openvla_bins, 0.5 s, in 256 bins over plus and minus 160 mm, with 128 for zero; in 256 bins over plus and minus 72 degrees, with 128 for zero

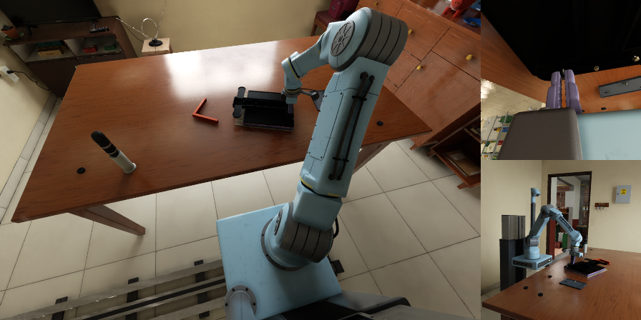R 222 -224 801, 15 55 82, 14 -83 53, 6. Base. Camera 624, 0 -54 -84

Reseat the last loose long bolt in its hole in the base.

128 129 132 128 130 127 1 128 128 128
